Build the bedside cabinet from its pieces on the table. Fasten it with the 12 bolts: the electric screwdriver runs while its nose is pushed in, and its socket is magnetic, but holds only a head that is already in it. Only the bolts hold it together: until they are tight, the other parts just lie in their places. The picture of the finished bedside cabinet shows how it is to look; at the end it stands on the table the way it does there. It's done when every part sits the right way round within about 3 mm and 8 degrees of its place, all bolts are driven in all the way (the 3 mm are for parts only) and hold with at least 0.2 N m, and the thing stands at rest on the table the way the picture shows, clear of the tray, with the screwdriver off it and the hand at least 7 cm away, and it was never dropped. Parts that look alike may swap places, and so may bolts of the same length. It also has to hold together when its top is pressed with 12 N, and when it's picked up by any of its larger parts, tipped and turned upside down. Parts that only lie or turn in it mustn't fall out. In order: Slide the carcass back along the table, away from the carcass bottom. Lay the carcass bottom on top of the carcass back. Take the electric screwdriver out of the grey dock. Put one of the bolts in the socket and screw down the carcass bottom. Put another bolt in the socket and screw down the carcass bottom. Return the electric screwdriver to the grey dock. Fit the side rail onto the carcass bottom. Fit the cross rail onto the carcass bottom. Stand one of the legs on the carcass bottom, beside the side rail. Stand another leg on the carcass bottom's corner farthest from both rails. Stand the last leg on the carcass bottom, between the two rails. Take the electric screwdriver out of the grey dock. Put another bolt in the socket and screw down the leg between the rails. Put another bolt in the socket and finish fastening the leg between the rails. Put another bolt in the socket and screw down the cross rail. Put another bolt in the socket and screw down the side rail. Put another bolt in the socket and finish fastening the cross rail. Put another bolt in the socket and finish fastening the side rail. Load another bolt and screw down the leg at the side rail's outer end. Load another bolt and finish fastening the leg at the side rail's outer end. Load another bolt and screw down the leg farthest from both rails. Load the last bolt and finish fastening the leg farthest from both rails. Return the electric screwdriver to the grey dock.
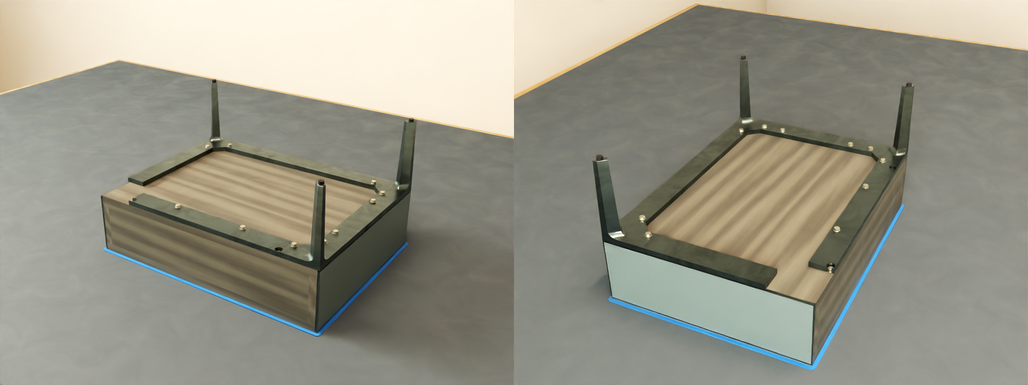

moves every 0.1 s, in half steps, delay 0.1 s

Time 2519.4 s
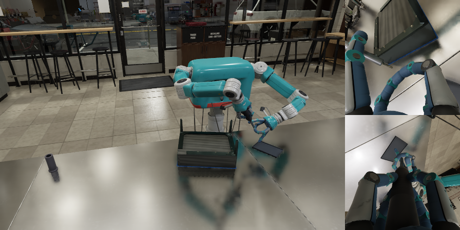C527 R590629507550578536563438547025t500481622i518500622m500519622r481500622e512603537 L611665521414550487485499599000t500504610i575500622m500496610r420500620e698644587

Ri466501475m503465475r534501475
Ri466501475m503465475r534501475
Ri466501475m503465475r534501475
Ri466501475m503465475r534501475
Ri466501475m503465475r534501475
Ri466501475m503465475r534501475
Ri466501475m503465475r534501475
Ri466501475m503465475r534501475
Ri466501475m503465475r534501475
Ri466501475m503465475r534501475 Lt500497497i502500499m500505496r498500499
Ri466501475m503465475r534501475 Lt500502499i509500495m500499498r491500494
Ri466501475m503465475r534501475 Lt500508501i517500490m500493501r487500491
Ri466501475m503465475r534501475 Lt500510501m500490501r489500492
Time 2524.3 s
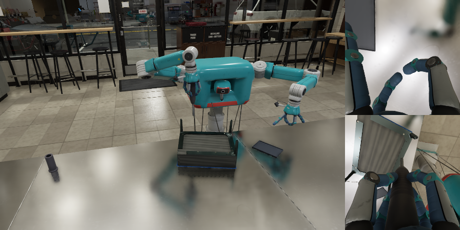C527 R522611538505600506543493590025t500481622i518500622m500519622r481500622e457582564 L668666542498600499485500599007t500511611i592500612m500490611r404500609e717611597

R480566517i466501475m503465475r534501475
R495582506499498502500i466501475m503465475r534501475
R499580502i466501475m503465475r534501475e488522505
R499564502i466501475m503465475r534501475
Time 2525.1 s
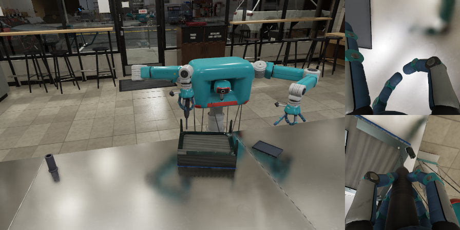C527 R516637542501600502539498592025t500481622i518500622m500519622r481500622e449590571 L669666542500600500485500599007t500510611i592500612m500490611r403500608e717611597

Ri466501475m503465475r534501475
R501494503i466501475m503465475r534501475
Ri466501475m503465475r534501475
Ri466501475m503465475r534501475
R499494502i466501475m503465475r534501475
Ri466501475m503465475r534501475
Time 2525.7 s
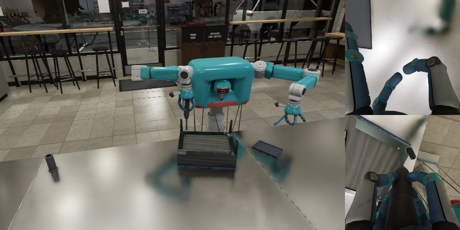C527 R516637542501600502539498592025t500481622i518500622m500519622r481500622e449590571 L669666542500600500485500599007t500510611i592500612m500490611r403500608e717611597

Ri466501475m503465475r534501475
Ri466501475m503465475r534501475
Ri466501475m503465475r534501475
Ri466501475m503465475r534501475
Ri466501475m503465475r534501475
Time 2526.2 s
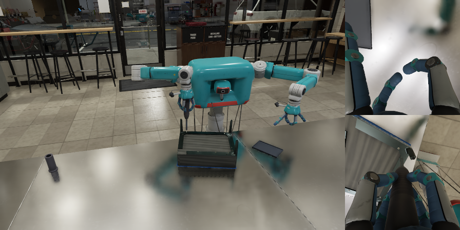C527 R515637542501600502539498592025t500481622i518500622m500519622r481500622e449590571 L669666542500600500485500599007t500510611i592500612m500490611r403500608e717611597

Ri466501475m503465475r534501475
Ri466501475m503465475r534501475
Ri466501475m503465475r534501475
Ri466501475m503465475r534501475
Ri466501475m503465475r534501475
Ri466501475m503465475r534501475
Ri466501475m503465475r534501475
Ri466501475m503465475r534501475
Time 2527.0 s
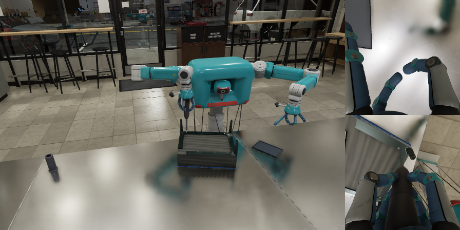C527 R515637542501600502539498592025t500481622i518500622m500519622r481500622e449590571 L669665542500600500485500599007t500510611i592500612m500490611r403500608e717611597

Ri466501475m503465475r534501475
Ri466501475m503465475r534501475
R503496504i466501475m503465475r534501475
R505498503i466501475m503465475r534501475
R504500502i466501475m503465475r534501475
R501500503i466501475m503465475r534501475
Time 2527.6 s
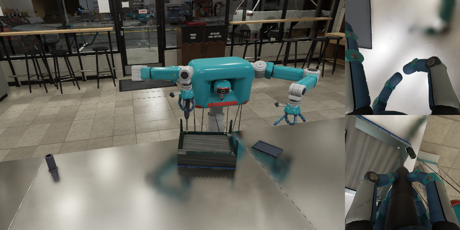C527 R516638542501600502539498592025t500481622i518500622m500519622r481500622e449590570 L669666542500600500485500599007t500510611i592500612m500490611r403500608e717611597

R501498503i466501475m503465475r534501475
R501498503i466501475m503465475r534501475
Ri466501475m503465475r534501475
R499500502i466501475m503465475r534501475
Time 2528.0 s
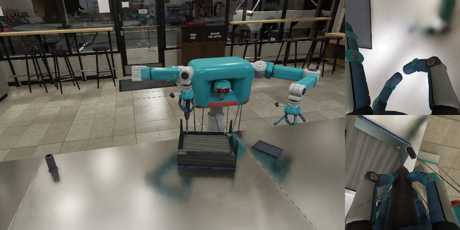C527 R516638543501600502539498592025t500481622i518500622m500519622r481500622e449590570 L669665542500600500485500599007t500510611i592500612m500490611r403500608e717611597

R499502502i466501475m503465475r534501475
R499496502i466501475m503465475r534501475
Ri466501475m503465475r534501475
Ri466501475m503465475r534501475
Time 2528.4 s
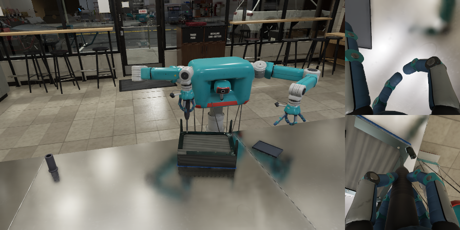C527 R516638543501600502539498592025t500481622i518500622m500519622r481500622e449591570 L669666542500600500485500599007t500510611i592500612m500490611r403500608e717611597

Ri466501475m503465475r534501475
Ri466501475m503465475r534501475
Ri466501475m503465475r534501475
Ri466501475m503465475r534501475
Ri466501475m503465475r534501475
Ri466501475m503465475r534501475
Ri466501475m503465475r534501475
R502494501i466501475m503465475r534501475
R502490501i466501475m503465475r534501475
